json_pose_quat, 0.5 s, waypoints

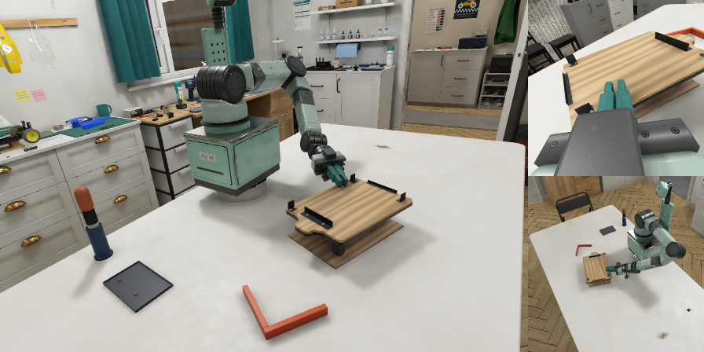R 372 30 102, 74 -63 -23, -64 -76 0, 6. Camera 717 -763 517, -57 71 -41, 80 59 -8
{"arm": {"position": [0.372, 0.030, 0.102], "rotation": [0.212, 0.737, -0.270, 0.583], "gripper": 0.006}}

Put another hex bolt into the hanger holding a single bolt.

{"arm": {"position": [0.375, 0.034, 0.109], "rotation": [0.200, 0.766, -0.283, 0.542], "gripper": 0.000}}
